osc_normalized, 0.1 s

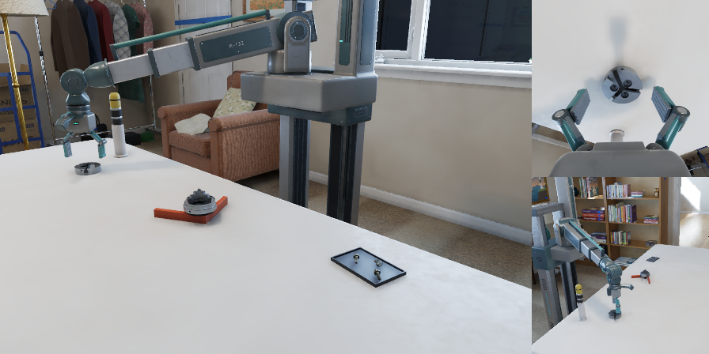R 611 -321 51, 0 0 -100, 63 -77 0, 96. Base. Camera 1104 983 405, -66 -68 -31, -72 69 0

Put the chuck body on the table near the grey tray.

[-0.004, -0.004, -0.006, 0.000, 0.000, 0.000, -0.92, 0.000, 0.000, 0.000]
